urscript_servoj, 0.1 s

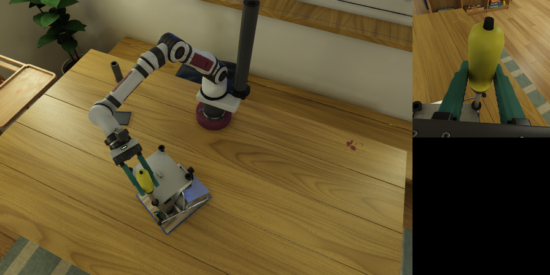R joints 19 35 73 40 86 53, 551 36 340, 42 77 -48, 88 -48 -1, 33. Camera 768 315 1054, -51 -23 -83, -41 91 -1
servoj([0.3249, 0.6174, 1.2805, 0.6914, 1.5023, 0.9204])
rq_move(149)

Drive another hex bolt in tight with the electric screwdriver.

servoj([0.3255, 0.6168, 1.2796, 0.6910, 1.5040, 0.9205])
rq_move(255)
